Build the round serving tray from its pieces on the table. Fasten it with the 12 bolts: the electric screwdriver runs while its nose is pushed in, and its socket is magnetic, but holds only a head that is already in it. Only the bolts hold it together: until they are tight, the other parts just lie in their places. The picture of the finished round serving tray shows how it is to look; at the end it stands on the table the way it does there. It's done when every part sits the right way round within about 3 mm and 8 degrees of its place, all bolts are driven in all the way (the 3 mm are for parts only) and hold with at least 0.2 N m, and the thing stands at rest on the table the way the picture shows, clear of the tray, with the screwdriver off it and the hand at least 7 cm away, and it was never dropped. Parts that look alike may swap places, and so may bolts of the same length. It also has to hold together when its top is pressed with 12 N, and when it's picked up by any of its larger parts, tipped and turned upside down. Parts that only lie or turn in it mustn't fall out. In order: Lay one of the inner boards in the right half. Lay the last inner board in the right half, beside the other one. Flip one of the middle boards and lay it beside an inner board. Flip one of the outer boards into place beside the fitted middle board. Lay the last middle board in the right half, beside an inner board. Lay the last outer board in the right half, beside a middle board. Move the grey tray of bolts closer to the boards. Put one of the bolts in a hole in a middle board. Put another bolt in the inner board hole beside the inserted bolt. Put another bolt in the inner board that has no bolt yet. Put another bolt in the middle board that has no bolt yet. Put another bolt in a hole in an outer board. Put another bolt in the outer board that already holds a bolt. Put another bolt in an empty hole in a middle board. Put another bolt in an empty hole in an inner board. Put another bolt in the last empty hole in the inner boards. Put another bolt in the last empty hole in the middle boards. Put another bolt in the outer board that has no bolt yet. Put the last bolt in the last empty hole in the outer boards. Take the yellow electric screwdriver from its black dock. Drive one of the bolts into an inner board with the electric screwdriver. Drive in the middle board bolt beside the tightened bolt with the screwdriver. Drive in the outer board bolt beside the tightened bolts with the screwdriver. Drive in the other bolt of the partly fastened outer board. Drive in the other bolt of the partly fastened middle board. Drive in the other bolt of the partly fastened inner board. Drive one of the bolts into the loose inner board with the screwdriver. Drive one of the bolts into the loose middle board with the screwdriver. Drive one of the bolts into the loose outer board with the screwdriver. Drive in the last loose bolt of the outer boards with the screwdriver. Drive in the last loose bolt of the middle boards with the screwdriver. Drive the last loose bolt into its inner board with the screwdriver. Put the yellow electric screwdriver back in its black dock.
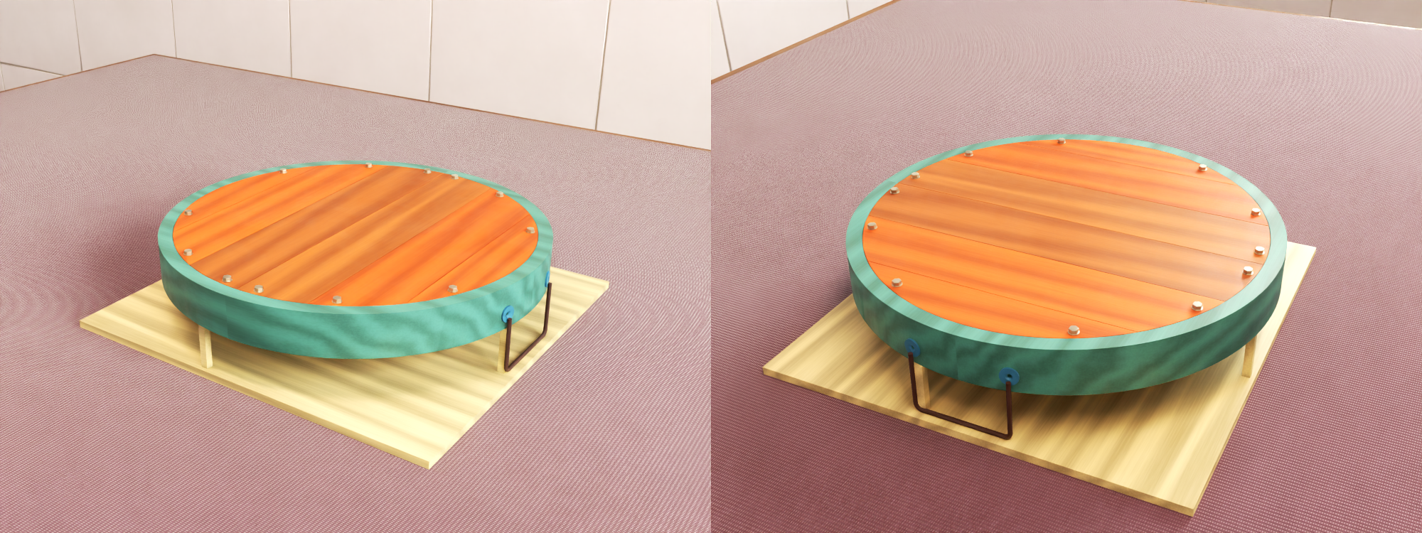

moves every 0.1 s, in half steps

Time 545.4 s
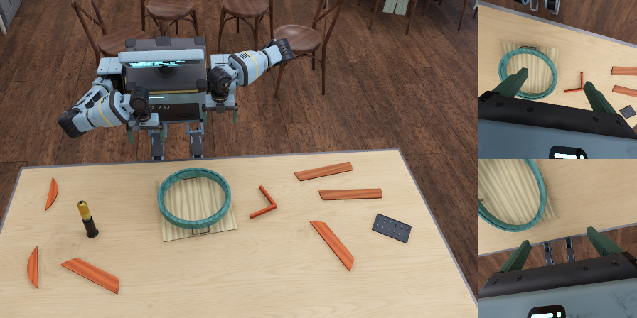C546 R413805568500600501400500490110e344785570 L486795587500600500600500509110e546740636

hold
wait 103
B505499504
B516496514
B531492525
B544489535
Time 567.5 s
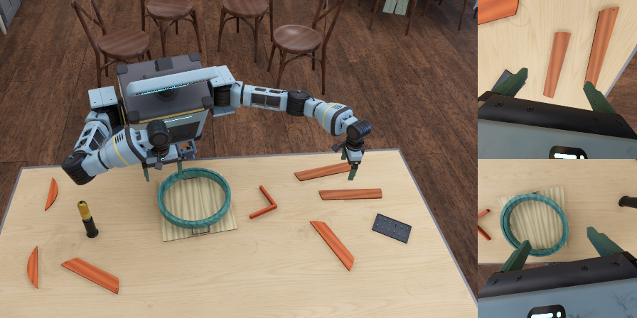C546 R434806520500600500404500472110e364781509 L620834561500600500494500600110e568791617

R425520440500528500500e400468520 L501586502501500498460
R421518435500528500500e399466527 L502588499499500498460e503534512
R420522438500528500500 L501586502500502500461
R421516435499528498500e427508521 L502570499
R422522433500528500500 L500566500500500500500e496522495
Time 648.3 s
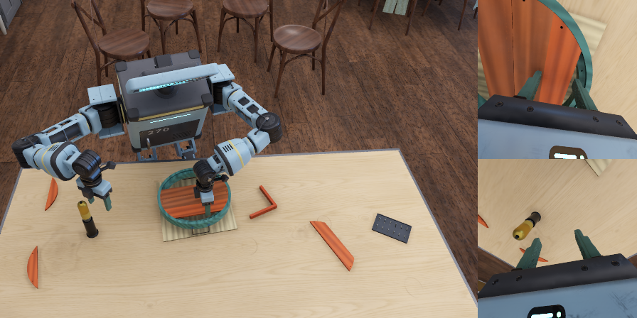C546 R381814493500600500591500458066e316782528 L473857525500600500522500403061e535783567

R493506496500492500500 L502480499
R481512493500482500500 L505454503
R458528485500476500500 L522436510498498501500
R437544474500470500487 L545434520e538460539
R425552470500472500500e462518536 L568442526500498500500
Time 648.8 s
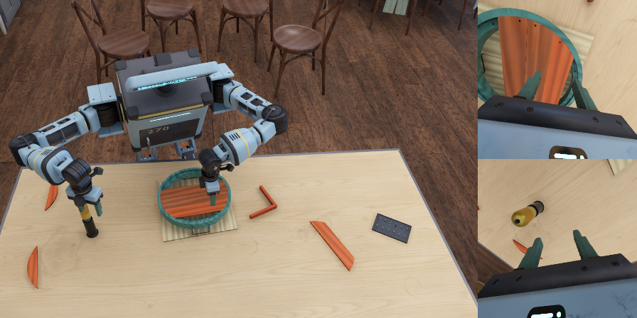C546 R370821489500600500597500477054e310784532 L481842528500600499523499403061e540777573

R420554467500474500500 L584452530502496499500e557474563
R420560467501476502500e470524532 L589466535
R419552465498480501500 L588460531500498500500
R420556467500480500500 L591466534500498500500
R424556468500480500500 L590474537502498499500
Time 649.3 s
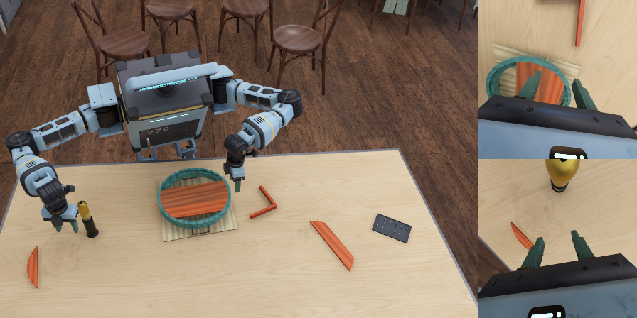C546 R347838479500600501600500498053e303789540 L505833538499600500526500403061e556772592

R426554465498482501500 L589472535500496500500
R424556466498482501500 L591474536
R424556466500480500500 L591474534501498498500e530500575
R424556466500480500500 L593474534501498498500
R430556468498482501500 L591474534502496499500
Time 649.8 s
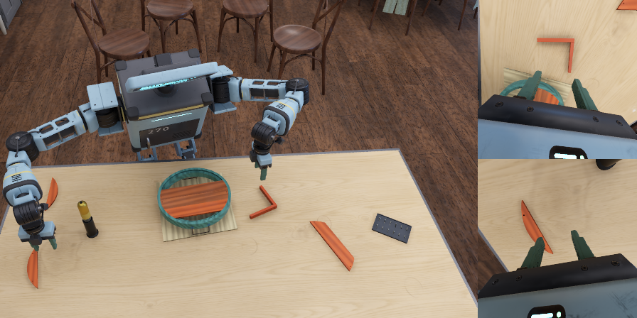C546 R326853470500600500599500516053e301792542 L530825547500600499528500404061e566773614

R436554473498482501500 L587474535
R443546477500484500500 L583474535500498500500
R453540480500484500500 L575476530500496500500
R462536484498486501500 L568480526
R471534487498490501500 L559484523499496498500
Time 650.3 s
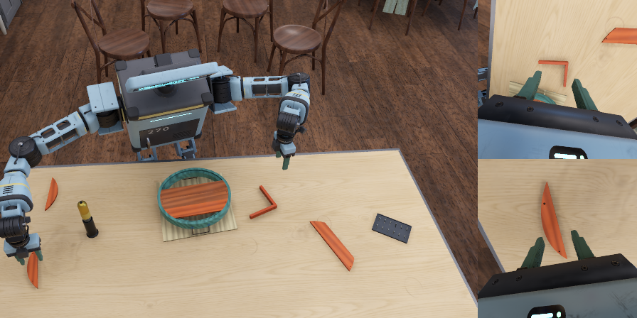C546 R313865464500600500595500531053e304796540 L551819556499600500531500405061e569777629

R481530493 L547488518499496498500
R491524496 L537490512502496499500
R496514499 L523494508502496499500
R500506500
hold
hold
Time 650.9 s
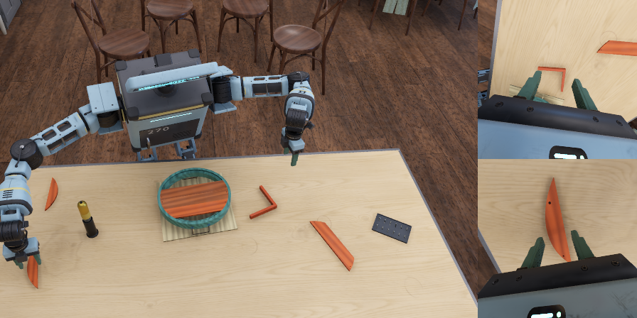C546 R311869464500600500595500532053e305798538 L558817558499600500534500406061e569778633

hold
hold
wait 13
R499504502
R496512509
R494518514
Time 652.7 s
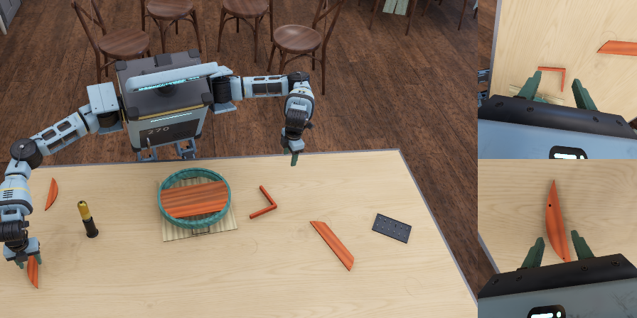C546 R310871465500600500595500532053e304798539 L558817558500600500534500406061e569778633

R494520514
R495520510
R497516503
R500512500
R500508500
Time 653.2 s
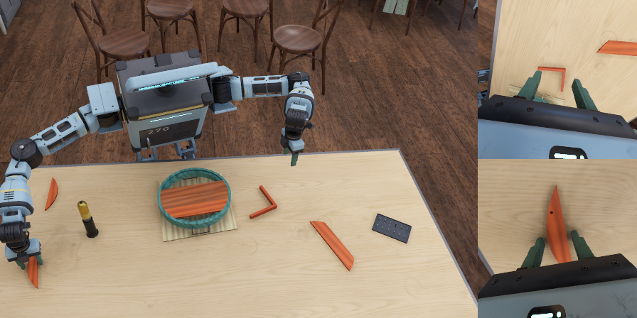C546 R309875467500600500595500532053e304799540 L558817558500600500534500406061e569778633

hold
hold
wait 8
R500500500500500500472
hold
hold
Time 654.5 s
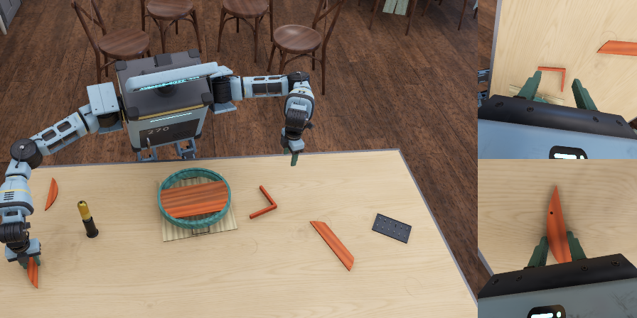C546 R309876467500600500595500532036e304799540 L558817558500600500534500406061e569778633

hold
hold
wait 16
R500486500 L500500500500500500491
R502460499
R504430501
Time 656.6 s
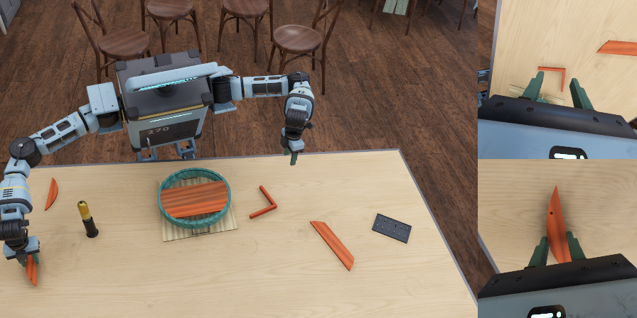C546 R310870467500600500595500532035e303798541 L558817558500600500534500406052e569778633

R512410505
R524400512501498498500
R540402516504494491500
R553410518506492484500
R564418521509490479500
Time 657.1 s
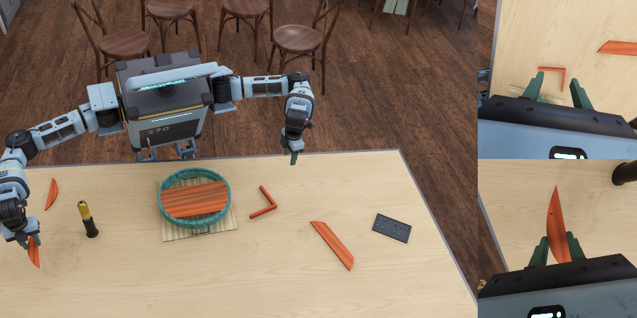C546 R320844470508600502593492536035e300792544 L558817558500600500534500406052e569778633

R572424525509488479500
R576430526506488477500
R581434529506488477500 L498500501497498505500
R588436531506490477500e503486495 L495498497495494512500
R591438534506490477500 L493496496493490519500
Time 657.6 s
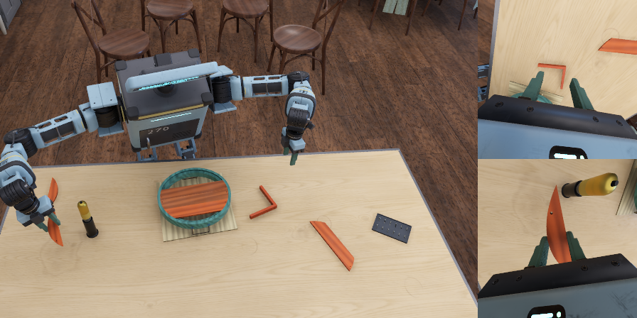C546 R342825478528596509585471544035e300789544 L557817558494600498536500407052e569778634

R590444532504490478500 L485492492493486525500
R593450534504490478500 L476490488492484531500
R595452533504490478500 L468486484491484534500
R595454535504490478500 L462484482493484533500
R595456535502490477500e511490487 L455478480495484533500
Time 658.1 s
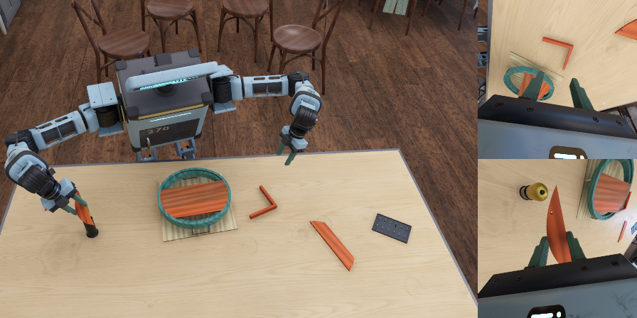C546 R368811488545588516572454551035e303787540 L549813554466593488549507413052e570780636

R595456533502490477500 L448476477495486533500
R595458533502492477500 L443476477495486533500
R597462535502492477500 L439476476495486535500
R599460534502492477500e522494475 L434472473497486534500
R602460535502492477500 L429470470497486534500e499496490
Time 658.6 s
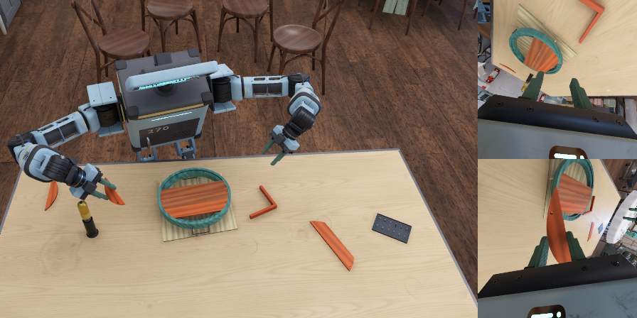C546 R395800497561576521557439556035e308786535 L532806547441578478557521420052e570780634

R599462534499492475500 L429468468498488536500
R597464535499492473500 L428466467500490535500
R597470535499492473500 L426468465500490535500
R597470535499492473500 L425464463500490535500e498498478
R597474535500492471500 L426468465500490537500
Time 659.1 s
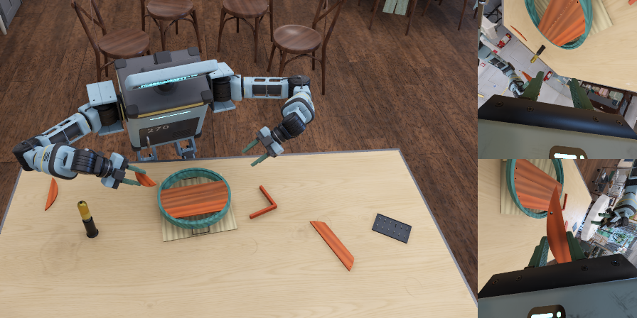C546 R422790507576560526536428560035e316786527 L511796537421554471554540426052e569779629

R599474534499492469500 L422468466502492537500
R599478534497494468500 L420468467502492535500
R597480535496494466500e541518469 L420466467502492535500
R593484534496494464500 L424470468502494537500
R584488530496494464500 L429472468502496537500e494540456
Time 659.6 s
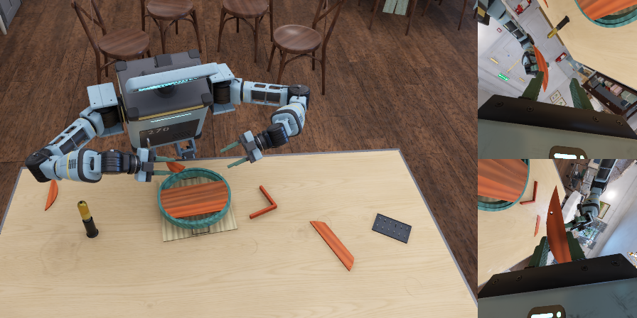C546 R449785517589534531508423564035e328791519 L490788528409526467542559431052e568785618

R570490526496496464500 L435470469502496535500e491544455
R553500518496498466500e528542490 L442478473503498532500e488552458
R537500512496498470500 L450478479502498529500e487548462
R524504510497498476500 L458484483502498522500
R516508506498500480500 L463490486502500516500e485538469
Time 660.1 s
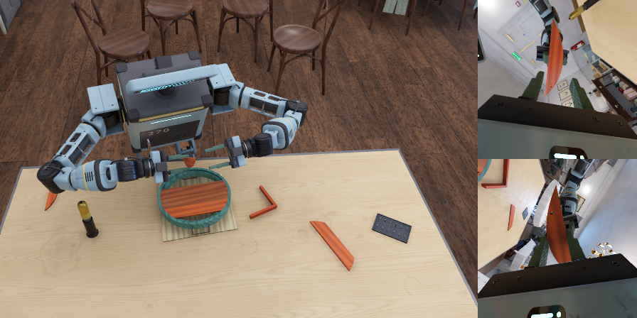C546 R461785521594510532485426566035e336803516 L475782522406503465527570433052e565796607

R509504504497500482500 L465490487501500510500
R502504501498500486500 L470496488e484524473
R500504500499500490500 L477498492
hold
L498502499
